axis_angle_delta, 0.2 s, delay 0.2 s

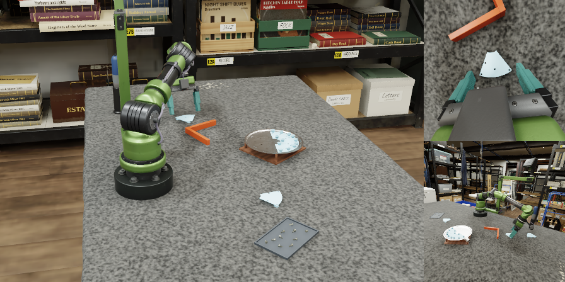R 200 477 796, 7 -37 -93, -98 -18 0, 94. Camera -90 -1337 1534, 19 88 -43, 98 -21 1

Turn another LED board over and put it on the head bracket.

position: 0.0 0.0 -1.4
